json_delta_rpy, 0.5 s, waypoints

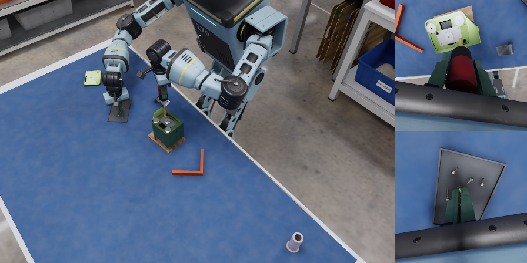R 568 -128 22, 0 0 -100, 97 -25 0, 2. L 464 123 281, 0 0 -100, -34 -94 0, 37. Base. Camera 1018 1024 1329, -40 -48 -78, -78 63 1

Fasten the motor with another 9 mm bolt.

{"right": {"position": {"x": -29.2, "y": 59.8, "z": 70.2}, "rotation": {"roll": 33.5, "pitch": -5.0, "yaw": 4.7}, "grip": 0.00}, "left": {"position": {"x": 32.8, "y": -99.3, "z": 73.5}, "rotation": {"roll": 0.0, "pitch": 0.1, "yaw": 28.3}, "grip": 0.25}, "base": {"forward": -0.1, "left": 0.0, "turn_left": 0.0}}
